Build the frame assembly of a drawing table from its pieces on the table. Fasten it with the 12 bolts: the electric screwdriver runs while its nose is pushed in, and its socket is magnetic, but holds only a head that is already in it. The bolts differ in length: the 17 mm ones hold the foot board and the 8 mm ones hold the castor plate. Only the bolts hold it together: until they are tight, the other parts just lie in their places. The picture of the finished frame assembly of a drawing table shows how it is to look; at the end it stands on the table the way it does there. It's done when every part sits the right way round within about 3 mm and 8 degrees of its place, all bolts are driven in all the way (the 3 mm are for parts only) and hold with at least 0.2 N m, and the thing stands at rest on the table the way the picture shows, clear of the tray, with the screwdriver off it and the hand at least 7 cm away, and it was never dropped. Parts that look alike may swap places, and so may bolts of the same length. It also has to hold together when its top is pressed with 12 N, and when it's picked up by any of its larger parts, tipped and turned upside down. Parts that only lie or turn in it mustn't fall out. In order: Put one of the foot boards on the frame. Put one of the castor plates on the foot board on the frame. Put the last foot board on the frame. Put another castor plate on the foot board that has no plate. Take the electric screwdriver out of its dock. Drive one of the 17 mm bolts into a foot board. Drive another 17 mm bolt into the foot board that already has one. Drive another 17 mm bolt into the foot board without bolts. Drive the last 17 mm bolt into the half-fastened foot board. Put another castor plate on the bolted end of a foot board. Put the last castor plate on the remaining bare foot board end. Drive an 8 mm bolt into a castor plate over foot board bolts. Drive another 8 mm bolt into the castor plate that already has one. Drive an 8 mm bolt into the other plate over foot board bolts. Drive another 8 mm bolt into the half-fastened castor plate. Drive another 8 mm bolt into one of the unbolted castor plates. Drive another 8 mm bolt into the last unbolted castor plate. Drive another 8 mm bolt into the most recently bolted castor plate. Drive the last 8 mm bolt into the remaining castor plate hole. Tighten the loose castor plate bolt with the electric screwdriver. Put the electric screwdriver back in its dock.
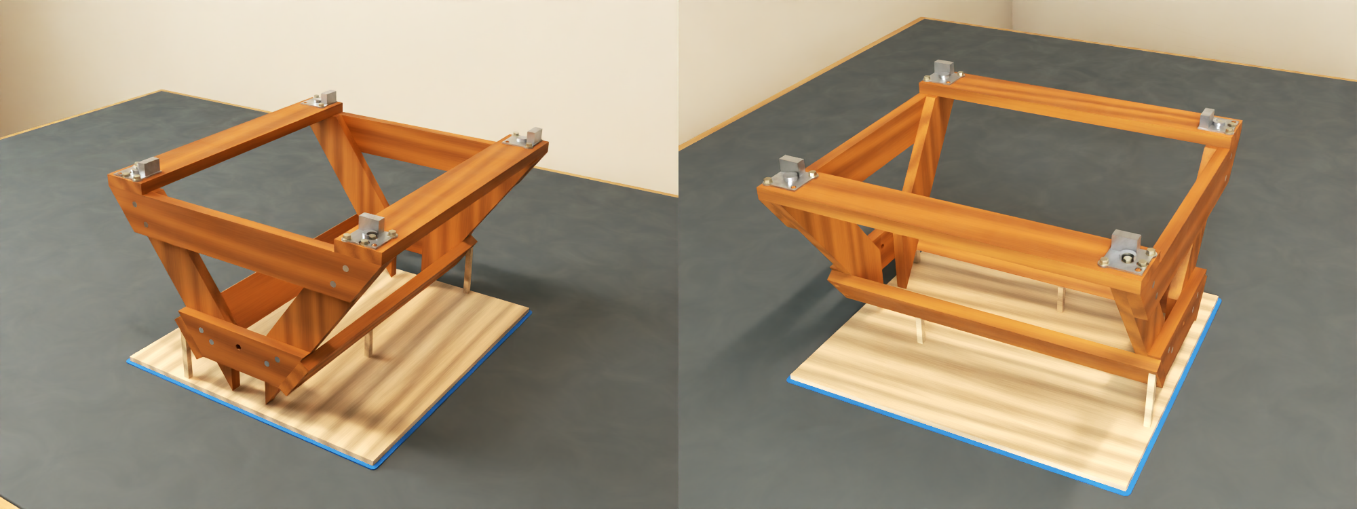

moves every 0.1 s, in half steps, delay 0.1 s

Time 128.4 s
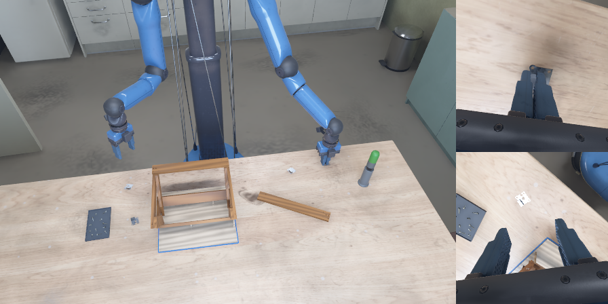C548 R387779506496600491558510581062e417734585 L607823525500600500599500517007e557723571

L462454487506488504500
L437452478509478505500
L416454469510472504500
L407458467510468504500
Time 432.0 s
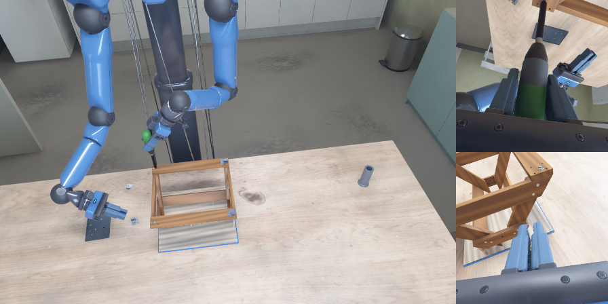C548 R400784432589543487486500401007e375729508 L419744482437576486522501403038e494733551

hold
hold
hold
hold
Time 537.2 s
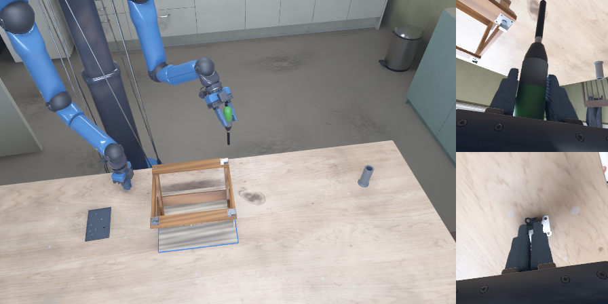C548 R382820494500600500522500597007e321734539 L498744510539576449579501562038e420733586

R530428490501490502500
R543418485501488502500
R550416480501486504500
R549416478503484503500
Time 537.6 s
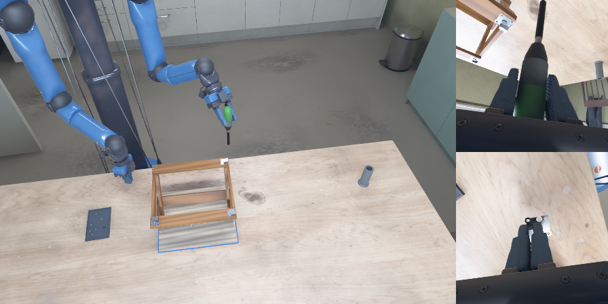C548 R390803490499600501514500599007e326733536 L498744510539576449579501562038e420733586

R547414479503486503500
R546414481504486505500
R546414481502486506500
R548414481501486504500
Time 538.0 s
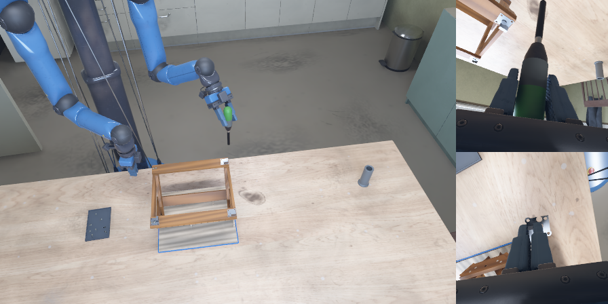C548 R399786486496600503504497600007e337731529 L498744510539576449579501562038e420733586

R555420480501486502500
R562428482501486502500
R571448482499488498500
R580472485497490493500
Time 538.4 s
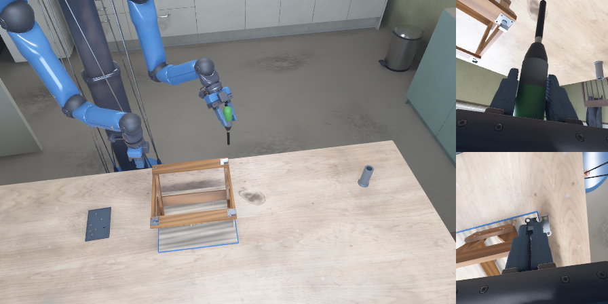C548 R414769481495600502493497600007e350726521 L498744510539576449579501562038e420733586

R565502491496492491500
R538526498497496493500
R515534500
R503528501
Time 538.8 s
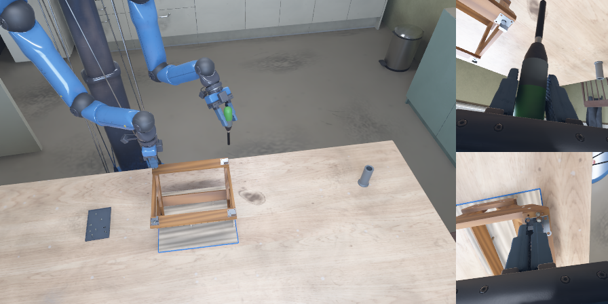C548 R424772480499600500489499599007e356724519 L499744510539576449579501562038e420733586

R498518501499500498500
hold
hold
hold
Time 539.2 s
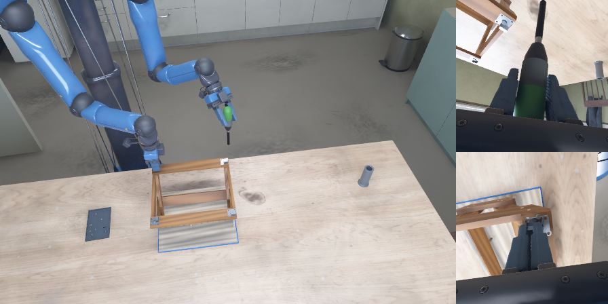C548 R424775480500600500489500599007e355724520 L498744510539576449579501562038e420733586

hold
hold
hold
hold
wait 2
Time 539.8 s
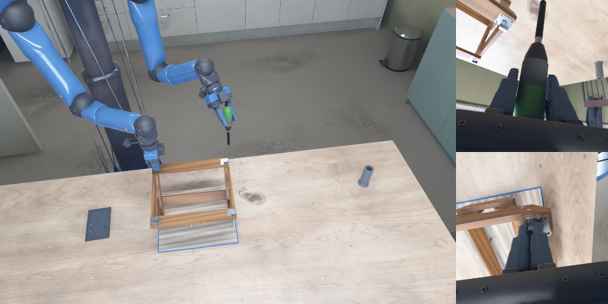C548 R424775480499600500489500599007e355724520 L498744510539576449579501562038e420733586

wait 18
R498500501
R497502499
hold
R500502500
hold
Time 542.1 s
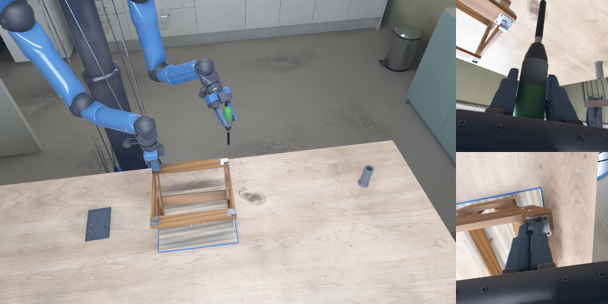C548 R424775480499600500489500599007e355724520 L498744510539576449579501562038e420733586

R498502501
R498502501
R500504500
R500504500
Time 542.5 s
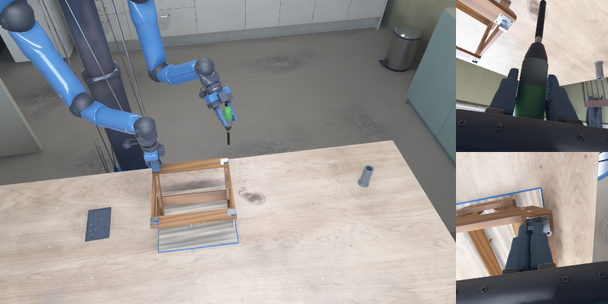C548 R424776480499600500489500599007e355724520 L498744510539576449579501562038e420733586

R500504500
hold
hold
hold
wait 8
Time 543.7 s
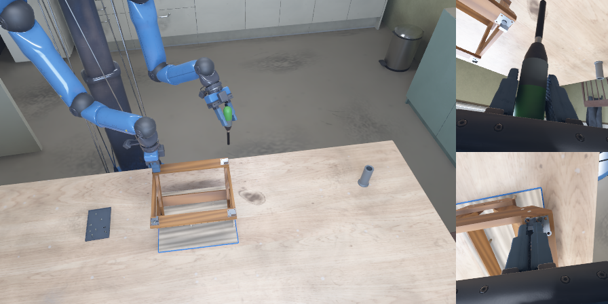C548 R424776480499600500489500599007e355724520 L498744510539576449579501562038e420733586

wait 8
R498504501500500500515
R498504501500500500513
hold
hold
hold
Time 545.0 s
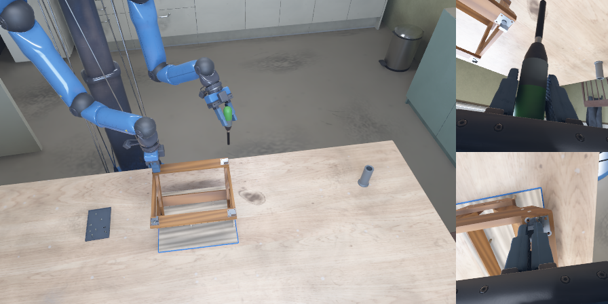C548 R424777480499600500489500599020e355724520 L498744510539576449579501562038e420733586

hold
R500498500
R498488501
R500476500
R500462500
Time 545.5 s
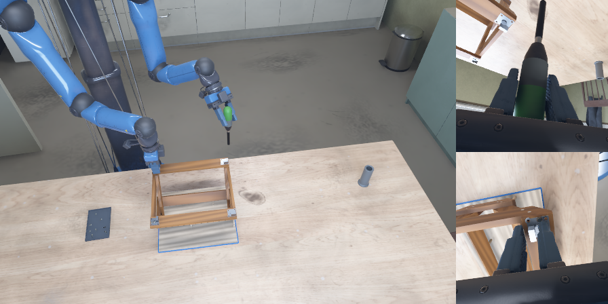C548 R424774480499600500489500599020e355724520 L498744510539576449579501562038e420733586

R500454500
R500462500
R498476501
hold
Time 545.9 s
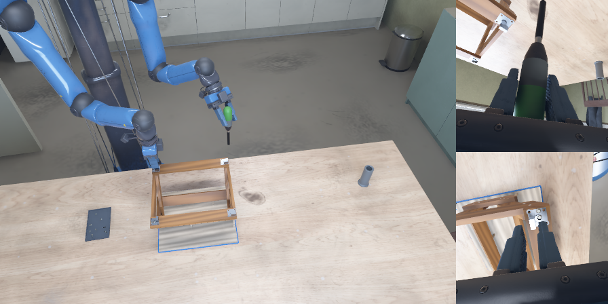C548 R424766480500600500489500599020e356724519 L498744510539576449579501562038e420733586

hold
hold
hold
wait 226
R497500499500504500500
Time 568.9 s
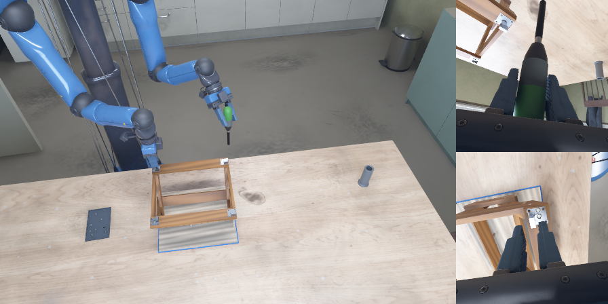C548 R424766480499600500489500599020e356724519 L498744510539576449579501562038e420733586

R490502496498510501500
R474508489498522501503
R456516481497538503500
R440524475495550504496
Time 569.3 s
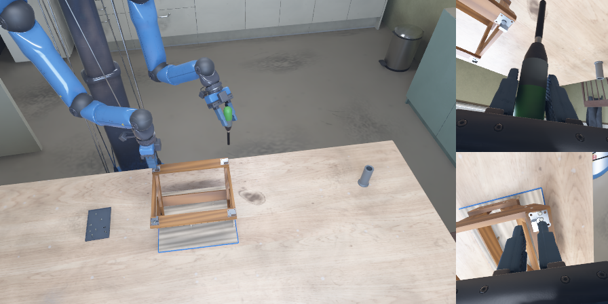C548 R419768477498600499506501600020e353725519 L499744510539576449579501562038e420733586

R430532470493562503500
R427538469493568503495
R430540470493570503500
R432544471490570502490
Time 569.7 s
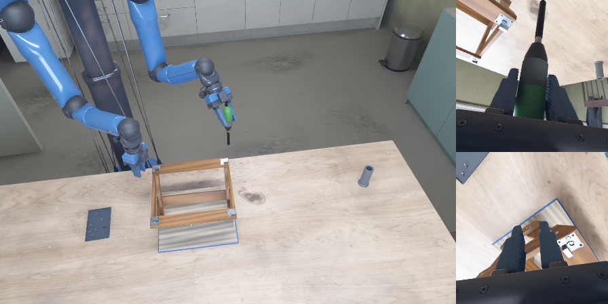C548 R405775471495600496548506588018e343729522 L498744510539576449579501562038e420733586

R434548471490568502500
R434552471489568500500
R437554472487570499500
R439552471487570499497
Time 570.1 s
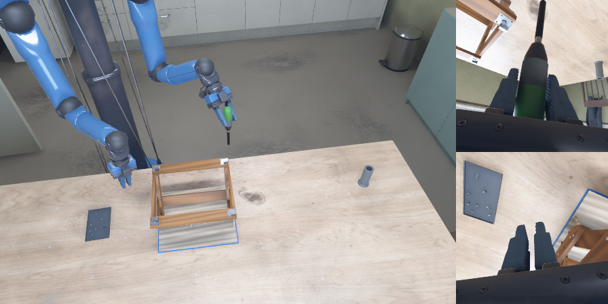C548 R389788464490599491589513544013e336731525 L499744510539576449579501562038e420733586

R439554473487568499506
R439554473486568497507
R440554475485568495500
R440552475485570495500
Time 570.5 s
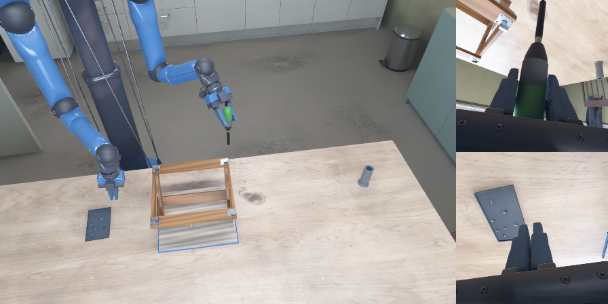C548 R375800458486598487599513492007e332732526 L498744510539576449579501562038e420733586

R441550476485568495500
R441550476484568493500
R442550478484568493500
R449548480485560495500
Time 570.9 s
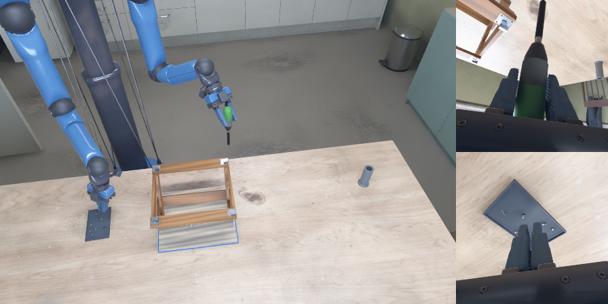C548 R362812453482597485581505442007e329732526 L498744510539576449579501562038e420733586

R464546485490544496500
R479542491494526496500
R490534496
R497520499498502501500
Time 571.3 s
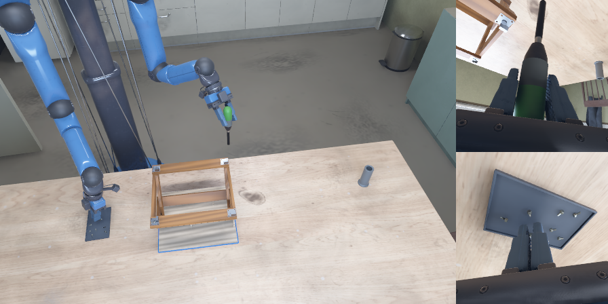C548 R357821451481597484566500425007e330731523 L498744510539576449579501562038e420733586

R501508502
hold
hold
hold
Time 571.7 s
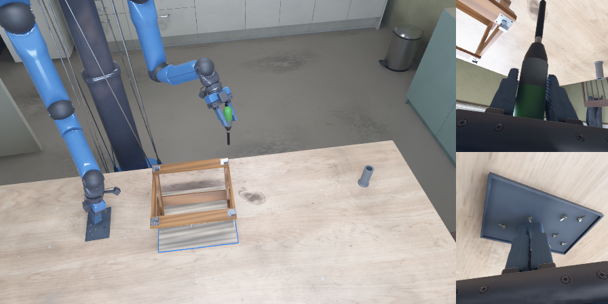C548 R357823451480597483566500425007e331731522 L498744510539576449579501562038e420733586

hold
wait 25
R499502498
R499506498499498498500
R500506500
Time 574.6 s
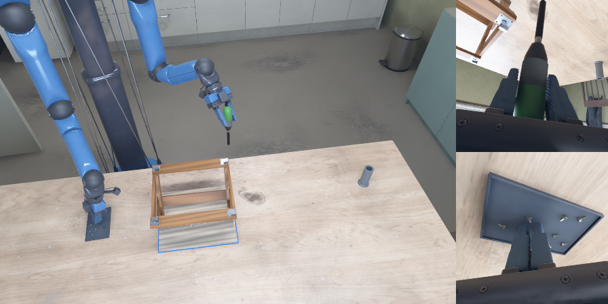C548 R357823450481597483566500425007e331731522 L498744510539576449579501562038e420733586

R498506501
R500506500
R500506500
hold
